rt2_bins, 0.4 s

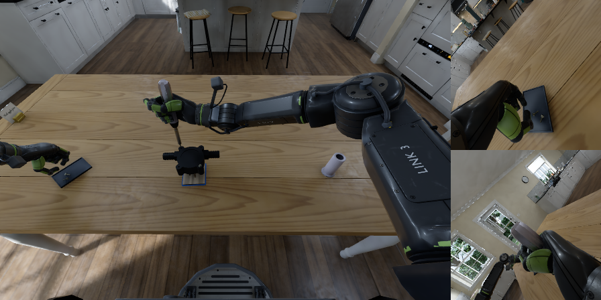R 477 213 286, -50 86 1, 86 50 5, 0, tips 35 65 102, 20 40 66, 6 39 67, -10 33 62, -22 32 59. L 469 590 46, -4 3 -100, -96 28 5, 2, tips 18 -34 106, 18 -60 108, 6 -44 74, -9 -40 66, -21 -39 59. Base. Head 0 50. Camera 100 4 588, 64 0 -77, 0 -100 0

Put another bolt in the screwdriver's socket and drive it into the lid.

0 128 128 128 128 128 128 255 128 128 128 128 128 128 128 128 128 128 128 128 128 128 128 128 131 126 125 129 129 249 128 128 128 128 128 128 128 128 128 128 128 128 128 128 128 128 128 128 128 128
